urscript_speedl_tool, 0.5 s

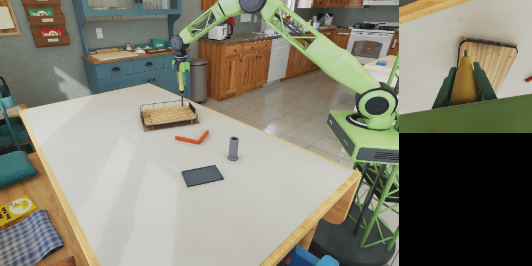R -111 423 1444, 0 100 1, 65 1 -76, 34. Base. Camera 600, 0 47 89, 100 1 0

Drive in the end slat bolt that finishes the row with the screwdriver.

speedl(in_tool([-0.001, 0.001, 0.009, 0.00, 0.00, 0.00]), a=5)
rq_move(254)
set_base([0.000, 0.000, 0.000])
